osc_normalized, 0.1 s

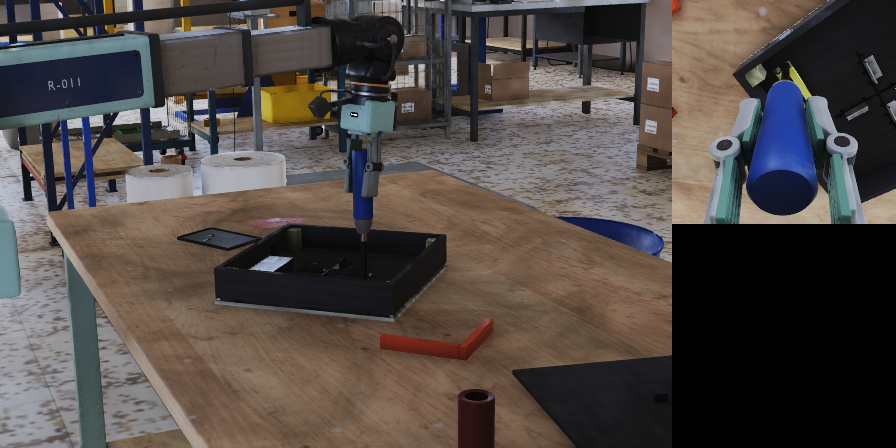R 709 170 208, -13 -4 -99, -25 97 0, 31. Base. Camera 16 -1396 583, 37 90 -25, 92 -39 -2

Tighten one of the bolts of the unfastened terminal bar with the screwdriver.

[0.001, -0.007, -0.007, 0.000, 0.000, 0.000, 0.55, 0.000, 0.000, 0.000]
